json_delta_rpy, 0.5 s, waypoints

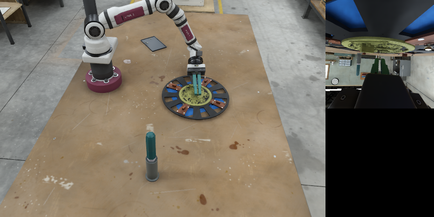R 454 -86 805, 10 -92 -38, 99 10 2, 6. Camera 385 -996 1563, -7 72 -69, 100 10 0

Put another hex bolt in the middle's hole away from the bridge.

{"arm": {"position": {"x": 0.7, "y": 0.0, "z": -5.7}, "rotation": {"roll": 0.4, "pitch": -0.2, "yaw": -0.3}, "grip": 0.00}}
